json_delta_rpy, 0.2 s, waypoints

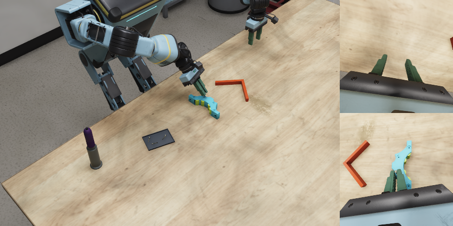R 528 23 63, 57 16 -80, 25 -97 -2, 6. L 473 435 102, 0 0 -100, 4 -100 0, 50. Base. Camera 1423 -960 1251, -54 47 -70, 68 73 -4

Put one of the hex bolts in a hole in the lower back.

{"right": {"position": {"x": 0.3, "y": -0.1, "z": -1.7}, "grip": 0.00}}
